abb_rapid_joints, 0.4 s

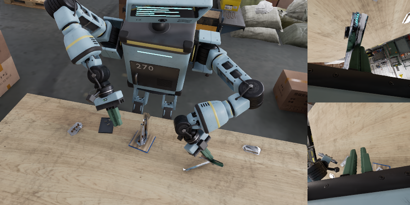R joints 161 24 -146 119 89 -11 -84, 510 -77 303, 44 48 -76, 4 -86 -51, 10. L joints 114 38 -117 108 62 -107 -61, 474 334 152, 12 72 -69, -76 51 40, 0. Torso joints 450. Base. Camera 1119 129 1007, -73 -8 -67, -18 98 8
T_ROB_R: MoveAbsJ [161.3,23.8,-146.0,118.7,88.9,-11.5,-83.6], vmax, fine, tool0;
T_ROB_R: g_MoveTo 10.3;
T_ROB_L: MoveAbsJ [113.8,38.2,-116.6,107.7,62.2,-107.0,-61.2], vmax, fine, tool0;
T_ROB_L: g_MoveTo 0.0;
Set_torso [450.1];
Set_base [0.0,0.0,0.0];

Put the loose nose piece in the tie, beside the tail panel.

T_ROB_R: MoveAbsJ [152.2,25.5,-131.3,106.7,115.7,-31.6,-102.3], vmax, fine, tool0;
T_ROB_L: MoveAbsJ [117.6,29.7,-121.1,111.0,57.2,-107.7,-60.5], vmax, fine, tool0;
Set_base [0.1,0.0,0.0];
